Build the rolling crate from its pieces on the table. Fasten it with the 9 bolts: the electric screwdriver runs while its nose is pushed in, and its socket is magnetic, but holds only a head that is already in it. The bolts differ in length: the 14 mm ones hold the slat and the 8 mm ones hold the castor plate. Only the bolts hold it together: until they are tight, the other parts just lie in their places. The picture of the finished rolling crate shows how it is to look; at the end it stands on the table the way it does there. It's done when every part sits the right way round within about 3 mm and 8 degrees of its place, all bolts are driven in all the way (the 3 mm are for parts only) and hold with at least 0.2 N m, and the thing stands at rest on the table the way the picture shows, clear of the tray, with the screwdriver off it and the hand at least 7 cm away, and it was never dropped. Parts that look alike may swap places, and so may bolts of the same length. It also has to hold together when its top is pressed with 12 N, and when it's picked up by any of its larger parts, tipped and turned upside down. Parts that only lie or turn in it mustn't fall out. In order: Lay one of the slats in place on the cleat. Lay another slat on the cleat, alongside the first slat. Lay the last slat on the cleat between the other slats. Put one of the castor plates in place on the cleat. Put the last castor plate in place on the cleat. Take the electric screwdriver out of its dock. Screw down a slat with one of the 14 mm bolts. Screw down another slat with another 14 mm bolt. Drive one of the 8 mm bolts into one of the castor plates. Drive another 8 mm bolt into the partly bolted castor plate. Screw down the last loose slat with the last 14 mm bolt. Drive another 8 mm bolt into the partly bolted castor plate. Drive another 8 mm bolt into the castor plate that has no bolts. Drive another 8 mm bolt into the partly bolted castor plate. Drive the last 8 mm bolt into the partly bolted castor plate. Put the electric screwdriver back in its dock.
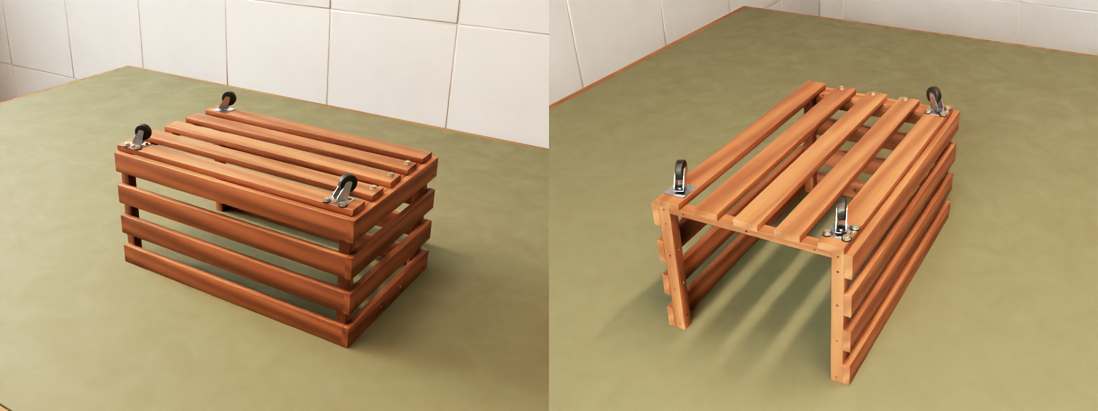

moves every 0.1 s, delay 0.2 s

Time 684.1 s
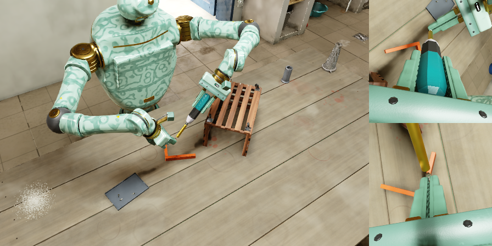C546 R489719436551580532553500415002e390686431 L511690450444575465418453532029e567658537

hold
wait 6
L499498501500500500500
hold
hold
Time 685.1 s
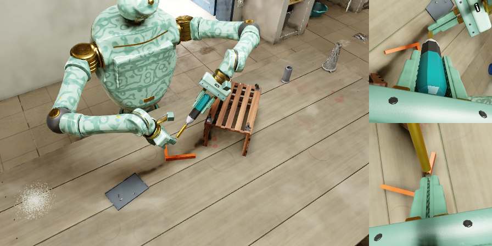C546 R489719436551580532553500415002e390686431 L511690450443575465418453532029e567658537

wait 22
L500500501499500501500
L501503501498500503500
L501504501498500503500
L500503501499500502500
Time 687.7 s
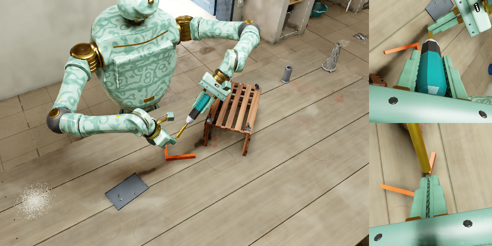C546 R489719436551580532553500415002e390686431 L511691450443574464418452532029e567658537

L499501500
hold
L499500500
L498500500
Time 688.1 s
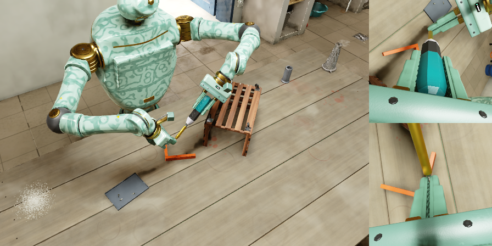C546 R489719436551580532553500415002e390686431 L511692450441572464419451533029e568661538

L498500500
L498500500
R500498501 L498500500
L498500500
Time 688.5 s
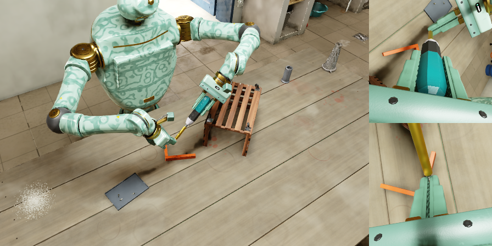C546 R489720436550580531553500415002e390686431 L511692450441572464419451533029e568661538

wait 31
L499500501
L499500502
hold
L498500502
L498500502
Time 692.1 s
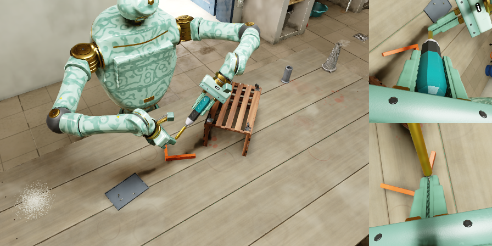C546 R489720436550580532553500415002e390686431 L511693450441572464419451533029e568661538

hold
L498501500
L497502498
L496503498
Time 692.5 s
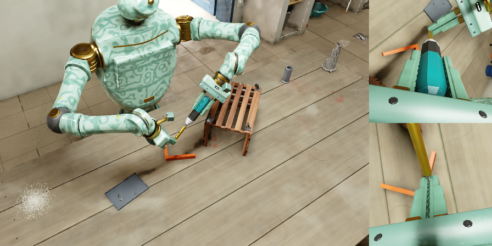C546 R489720436550580532553500415002e390686431 L511693450441572463419451533029e568661538

L496503498
L497503499
hold
L498500501
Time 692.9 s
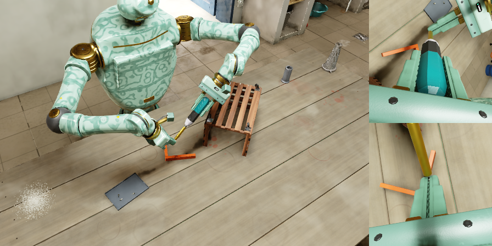C546 R488720436550581531553500415001e390686431 L510693450441572464419451533029e567661537

L499498501
L499498501
hold
hold
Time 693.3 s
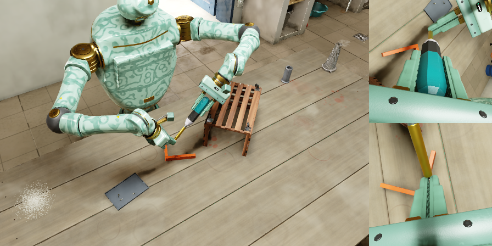C546 R489720436550581531553500415002e390686431 L510693450441572464419451533029e567661538

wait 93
R501499501500500500514
R501499501500500500508
R500499501
hold
hold
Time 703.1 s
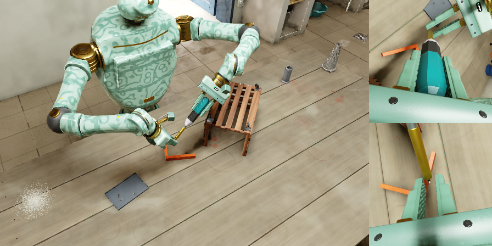C546 R489720436550581531553500415010e391686431 L510694450441572464419451533029e567661537

hold
L500498501
R495497498 L503495503
R489495494 L508490507
R479499486499503505500 L516483515501501498500
R470509478497505510500 L523476521503500495500
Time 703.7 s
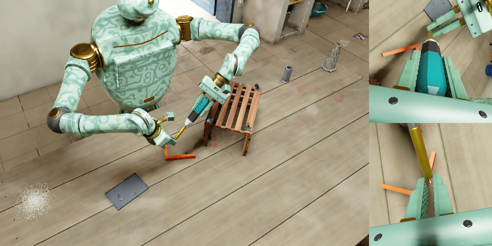C546 R488719436550581531553500415009e390686431 L510693450441572463419451533029e568661538

R465520473496508515500 L529472526504500493500
R463528471496510517500 L534472529505500491500
R463531468495511518505 L536476532506500490500
R463531467493511518500 L535479535506500490500
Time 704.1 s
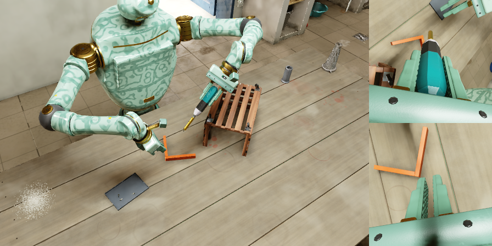C546 R477723427542587526546504412009e384683431 L520684458446577466417455532029e569655545

R462530468492511518497 L536483537506500490500
R462528468492512518500 L538487537506500490500e500483527
R464529469492511516500 L539492537507499490500
R468530472492510514500 L540495537507499490500
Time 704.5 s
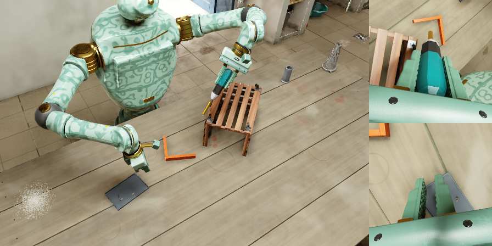C546 R461736414521597513530506405011e382681432 L535676472458587474411465528029e570648555

R477530481494507510500 L540498538506500490500
R488528490496505506500 L541499540506500490500
R495522497498502503500 L541500540506500490500
R498514499 L541500539506500490500
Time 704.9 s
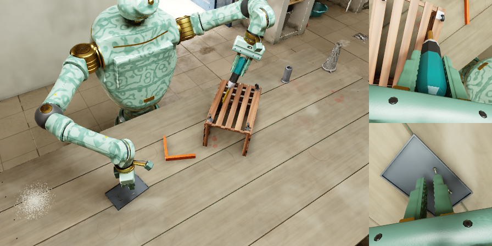C546 R448749402503600502516501401011e382682432 L552674487471594482406476525029e571644567

R499507500 L540500539506500490500
L541500539507500490500
L540499538507500490500
L538499536506500491500
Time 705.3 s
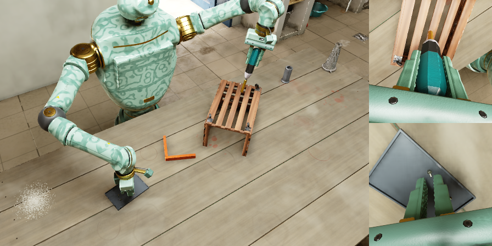C546 R447756401500600500514500401011e383685432 L569675504485598490404487524029e571644578

L530505528504500492500e501508515
L521512519503499494500
L512514511
L504510505501500499500
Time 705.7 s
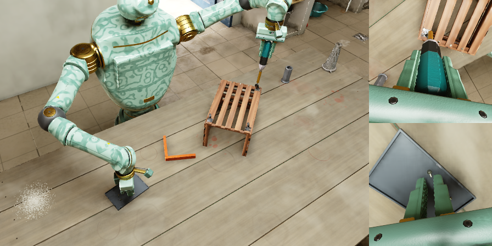C546 R447756401500600500514500401011e383685432 L585676518497600497403498523029e570645586

L500505502
hold
hold
hold
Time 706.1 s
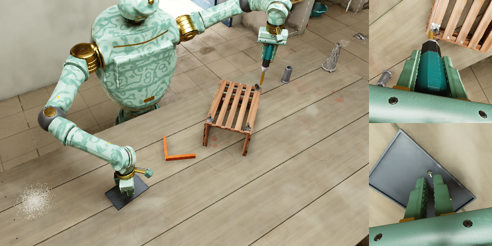C546 R447756401500600500514500401011e383685432 L588681521500600499403500523029e571648588

hold
hold
hold
hold
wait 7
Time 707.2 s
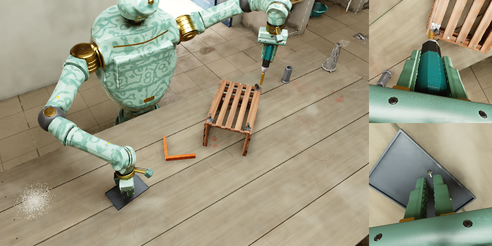C546 R447756401500600500514500401011e383685432 L588681521500600499403500523029e571648588

hold
hold
hold
hold
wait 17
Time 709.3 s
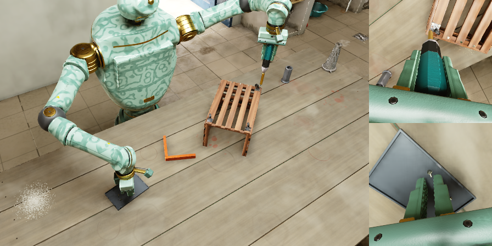C546 R447756401500600500514500401011e383685432 L588681521500600499403500523029e571648588

hold
hold
hold
hold
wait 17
